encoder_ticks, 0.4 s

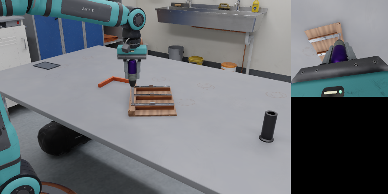R joints -5 -8 113 1 76 -53, 559 50 156, 0 2 -100, -85 53 1, 35. Base. Camera 40 -858 526, 49 77 -41, 84 -54 -1
1989,1953,3332,2062,2908,1443,35,0,0,2048

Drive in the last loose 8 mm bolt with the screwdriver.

1985,1953,3339,2057,2899,1447,0,0,0,2048
